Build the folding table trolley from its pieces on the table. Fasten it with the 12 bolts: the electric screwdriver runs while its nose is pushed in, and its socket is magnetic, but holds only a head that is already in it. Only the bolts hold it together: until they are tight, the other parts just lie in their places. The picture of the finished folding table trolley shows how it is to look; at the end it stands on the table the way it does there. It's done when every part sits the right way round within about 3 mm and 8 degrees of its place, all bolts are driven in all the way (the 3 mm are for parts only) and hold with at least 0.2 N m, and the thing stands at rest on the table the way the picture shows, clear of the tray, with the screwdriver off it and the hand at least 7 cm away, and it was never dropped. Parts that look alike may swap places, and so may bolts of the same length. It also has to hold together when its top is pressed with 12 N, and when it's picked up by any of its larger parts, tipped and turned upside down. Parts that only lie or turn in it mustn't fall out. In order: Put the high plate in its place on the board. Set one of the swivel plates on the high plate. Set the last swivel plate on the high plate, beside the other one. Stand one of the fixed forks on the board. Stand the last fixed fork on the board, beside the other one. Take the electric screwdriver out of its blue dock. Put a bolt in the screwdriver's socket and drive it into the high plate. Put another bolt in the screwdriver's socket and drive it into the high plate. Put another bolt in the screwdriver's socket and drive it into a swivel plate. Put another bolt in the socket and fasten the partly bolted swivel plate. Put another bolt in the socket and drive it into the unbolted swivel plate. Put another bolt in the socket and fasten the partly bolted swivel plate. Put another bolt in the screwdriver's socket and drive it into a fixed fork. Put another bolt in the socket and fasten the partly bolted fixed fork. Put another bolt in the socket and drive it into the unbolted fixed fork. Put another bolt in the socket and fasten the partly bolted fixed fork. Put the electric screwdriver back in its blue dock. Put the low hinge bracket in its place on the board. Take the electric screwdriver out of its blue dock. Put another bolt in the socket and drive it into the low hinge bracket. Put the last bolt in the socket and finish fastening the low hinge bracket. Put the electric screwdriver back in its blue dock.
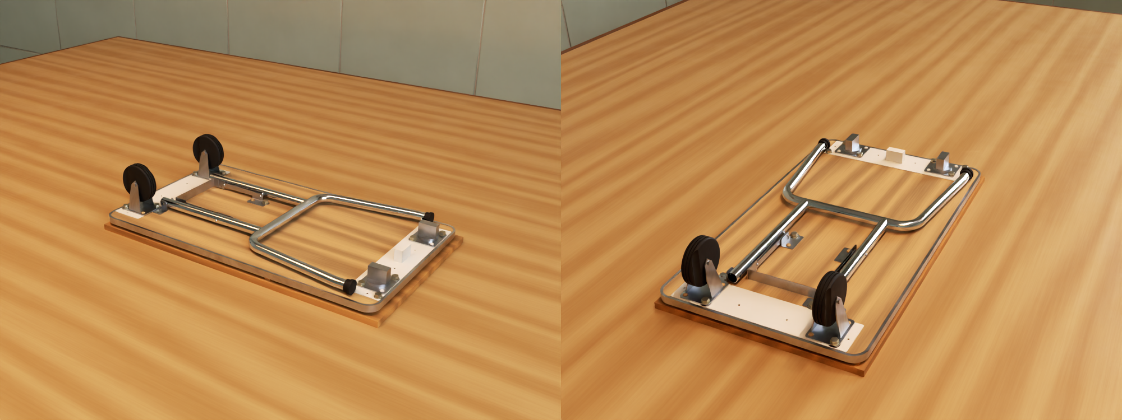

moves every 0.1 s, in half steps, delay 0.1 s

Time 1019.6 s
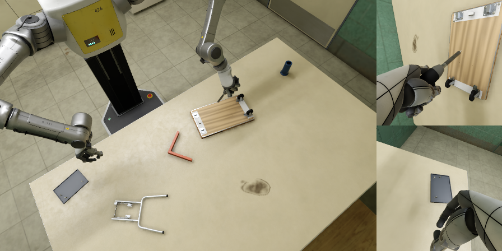C561 R376753346537593495414533461000t518539622i519562623m507547580r489543571e323638357 L549731437567563539491454589000t525418620i525418598m506450585r488462575e521634512

R427516446492442521500e449510505 L582484531513516458500e507530519
R431520449491444518500 L573504530513516458500
R438522453491448518500e455518507 L559526526510514462500
R449522460492452516500e463522505 L531548518505510477500
R459524467493458515500 L505560510
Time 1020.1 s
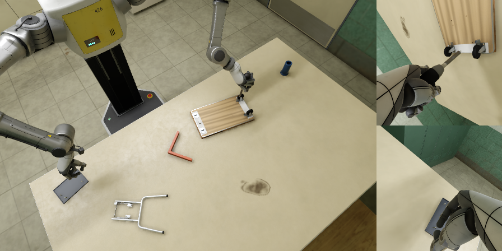C561 R358758332521598505441516421000t518539622i519562623m507547580r489543571e310639359 L569731444589530534485449585000t525418620i525418598m506450585r488462575e522643516

R470530476495468511500 L494556506
R478536486496480507500 L495548504
R487532494498490503500 L497538505
R494524498 L497528505
R497514501 L496514502
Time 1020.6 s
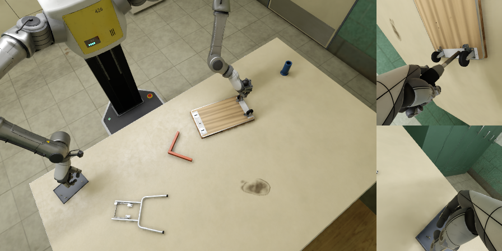C561 R352767327512599506459510409000t518539622i519562623m507547580r489543571e308644359 L569745446590529533485449585000t525418620i525418598m506450585r488462575e523653513

hold
hold
hold
hold
hold
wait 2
